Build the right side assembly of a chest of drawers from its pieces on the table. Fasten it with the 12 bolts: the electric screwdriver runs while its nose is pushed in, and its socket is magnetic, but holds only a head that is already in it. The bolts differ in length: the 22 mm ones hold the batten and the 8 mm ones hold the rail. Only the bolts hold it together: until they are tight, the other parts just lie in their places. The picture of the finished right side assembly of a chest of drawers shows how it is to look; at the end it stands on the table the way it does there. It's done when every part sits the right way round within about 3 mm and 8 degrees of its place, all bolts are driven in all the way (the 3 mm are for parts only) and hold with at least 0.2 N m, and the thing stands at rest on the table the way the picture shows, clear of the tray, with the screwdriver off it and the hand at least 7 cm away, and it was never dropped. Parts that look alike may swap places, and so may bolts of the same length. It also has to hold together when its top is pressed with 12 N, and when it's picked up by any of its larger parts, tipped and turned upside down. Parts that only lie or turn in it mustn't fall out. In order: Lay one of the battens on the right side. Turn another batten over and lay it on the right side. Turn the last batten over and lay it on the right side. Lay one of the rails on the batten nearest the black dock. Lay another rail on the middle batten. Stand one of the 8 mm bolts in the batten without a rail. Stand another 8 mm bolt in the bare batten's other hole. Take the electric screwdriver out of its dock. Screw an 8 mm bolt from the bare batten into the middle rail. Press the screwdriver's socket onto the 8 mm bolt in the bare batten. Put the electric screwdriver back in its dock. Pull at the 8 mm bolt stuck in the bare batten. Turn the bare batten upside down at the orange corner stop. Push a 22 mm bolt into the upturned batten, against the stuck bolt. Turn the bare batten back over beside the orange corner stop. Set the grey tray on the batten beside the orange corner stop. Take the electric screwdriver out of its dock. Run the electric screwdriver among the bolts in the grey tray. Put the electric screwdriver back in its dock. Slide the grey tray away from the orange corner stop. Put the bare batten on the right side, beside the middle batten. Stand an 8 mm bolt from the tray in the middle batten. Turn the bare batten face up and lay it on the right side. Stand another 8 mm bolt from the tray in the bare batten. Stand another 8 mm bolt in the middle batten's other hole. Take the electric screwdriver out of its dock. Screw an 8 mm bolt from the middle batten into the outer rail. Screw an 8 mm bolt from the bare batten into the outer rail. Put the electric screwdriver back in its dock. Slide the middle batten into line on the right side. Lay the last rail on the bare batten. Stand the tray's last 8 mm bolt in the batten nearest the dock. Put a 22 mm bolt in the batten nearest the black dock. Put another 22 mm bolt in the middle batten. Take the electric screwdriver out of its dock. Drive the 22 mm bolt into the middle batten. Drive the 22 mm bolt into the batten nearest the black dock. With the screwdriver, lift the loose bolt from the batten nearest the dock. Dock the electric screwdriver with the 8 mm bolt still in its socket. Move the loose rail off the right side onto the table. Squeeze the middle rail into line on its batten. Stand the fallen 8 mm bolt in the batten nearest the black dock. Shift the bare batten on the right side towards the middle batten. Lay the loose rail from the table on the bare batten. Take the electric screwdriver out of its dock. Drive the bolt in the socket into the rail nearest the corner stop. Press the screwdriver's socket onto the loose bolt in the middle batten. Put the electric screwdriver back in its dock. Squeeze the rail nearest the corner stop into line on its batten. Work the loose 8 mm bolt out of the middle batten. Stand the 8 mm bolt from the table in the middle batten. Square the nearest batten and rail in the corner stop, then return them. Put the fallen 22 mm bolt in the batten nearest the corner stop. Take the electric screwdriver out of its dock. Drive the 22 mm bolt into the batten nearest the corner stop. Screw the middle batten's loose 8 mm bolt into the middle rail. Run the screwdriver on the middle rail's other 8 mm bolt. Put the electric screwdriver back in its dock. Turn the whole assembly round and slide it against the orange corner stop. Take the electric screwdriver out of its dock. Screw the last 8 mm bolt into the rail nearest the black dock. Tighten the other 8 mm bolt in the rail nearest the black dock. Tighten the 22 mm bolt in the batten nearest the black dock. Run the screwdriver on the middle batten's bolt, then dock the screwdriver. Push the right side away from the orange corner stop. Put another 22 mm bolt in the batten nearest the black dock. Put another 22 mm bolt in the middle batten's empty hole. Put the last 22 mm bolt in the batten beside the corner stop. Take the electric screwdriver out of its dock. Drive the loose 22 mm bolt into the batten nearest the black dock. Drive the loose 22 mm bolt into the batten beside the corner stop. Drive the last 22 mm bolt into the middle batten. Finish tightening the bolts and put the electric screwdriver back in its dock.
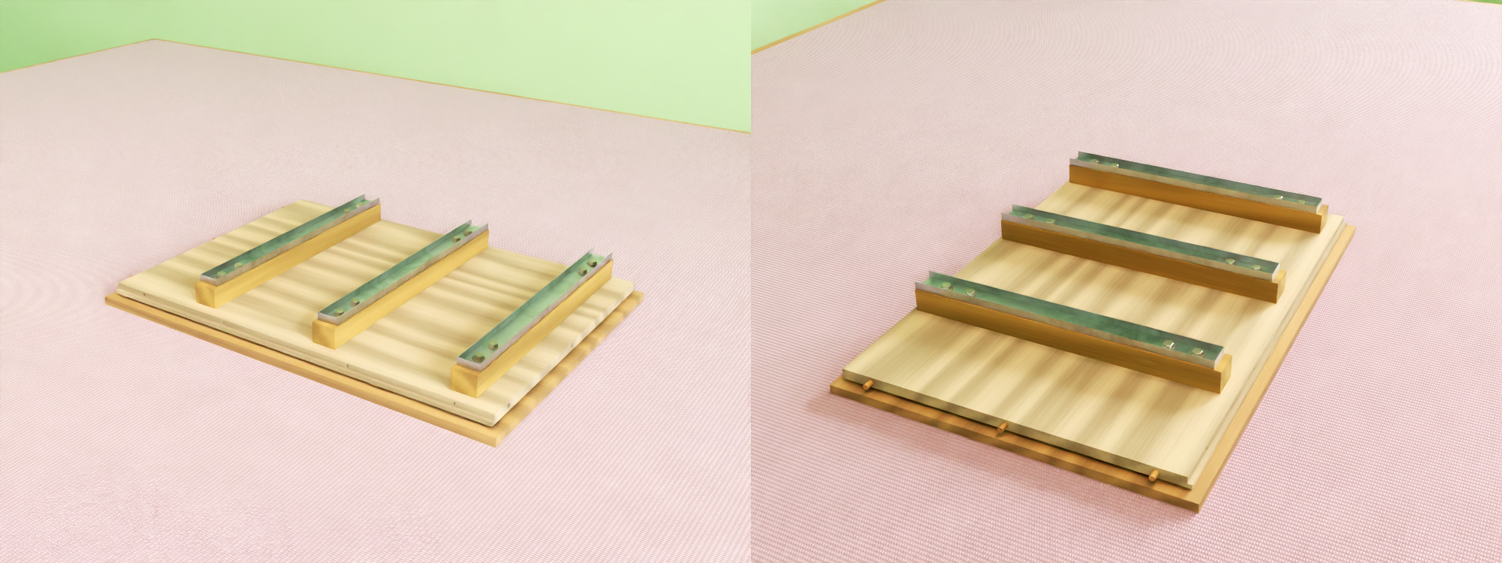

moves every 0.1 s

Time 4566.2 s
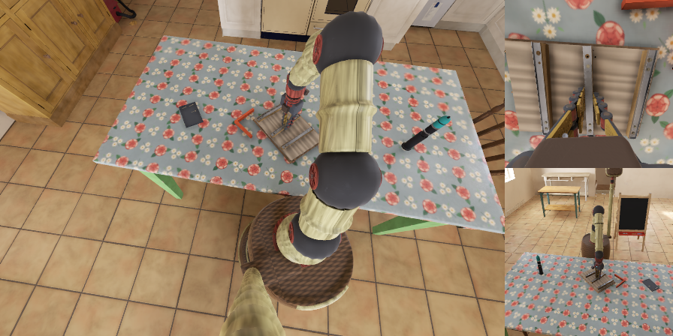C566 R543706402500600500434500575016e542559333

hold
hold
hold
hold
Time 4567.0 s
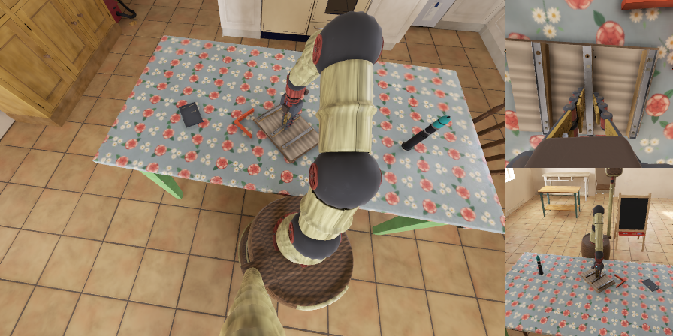C566 R543706402500600500434500575016e542559333

hold
hold
hold
hold
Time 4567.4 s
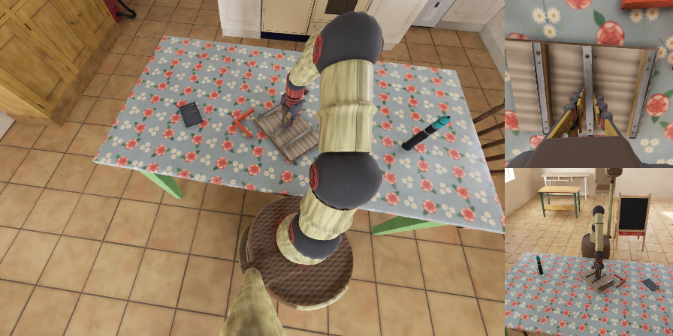C566 R543706402500600500434500575016e542559333

hold
hold
hold
hold
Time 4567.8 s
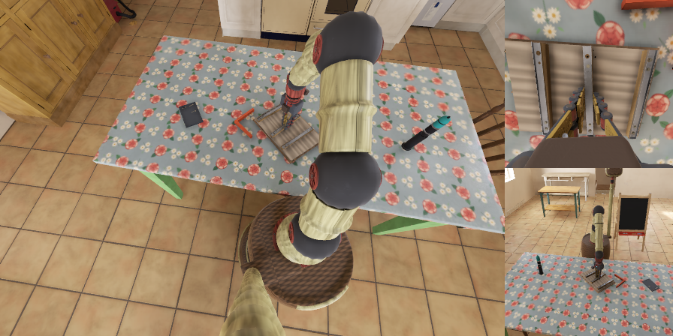C566 R543706402500600500434500575016e542559333

hold
hold
hold
hold
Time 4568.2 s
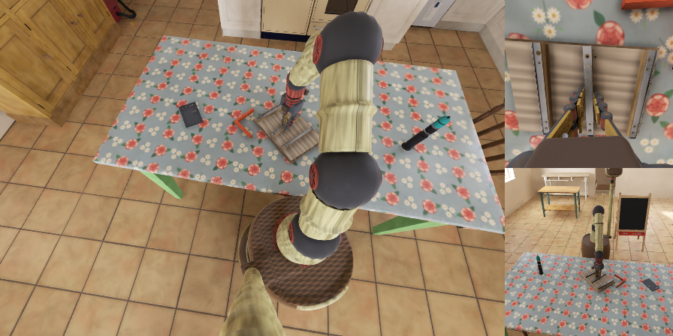C566 R543706402500600500434500575016e542559333

hold
hold
hold
hold
